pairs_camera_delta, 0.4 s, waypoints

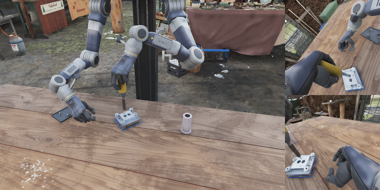R -226 103 959, 67 52 53, 25 51 -82, 11, tips 17 29 106, 17 66 108, 6 44 74, -10 40 66, -21 39 60. L -93 -45 905, 6 81 58, 69 -45 56, 28, tips 15 -25 124, 22 -68 124, 6 -68 123, -10 -43 56, -21 -42 51. Base. Camera 662, -4 -84 -54

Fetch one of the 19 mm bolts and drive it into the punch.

R: position x=+0 y=+0 z=+0 grip=-1 thumb thumb_x=+0 thumb_y=+0 thumb_z=+0 index index_x=+0 index_y=+0 index_z=+0 middle middle_x=+0 middle_y=+0 middle_z=+0 ring ring_x=+0 ring_y=+0 ring_z=-1 little little_x=+0 little_y=-1 little_z=+0 | L: position x=-2 y=+10 z=+7 rotation rx=-0.7 ry=+1.4 rz=+0.0 grip=-15 thumb thumb_x=+1 thumb_y=-25 thumb_z=-8 index index_x=+0 index_y=+12 index_z=-4 middle middle_x=+0 middle_y=+11 middle_z=-5 ring ring_x=+0 ring_y=+0 ring_z=+0 little little_x=+1 little_y=+1 little_z=+1 | base forward=+0 left=+0 turn_left=+0.0
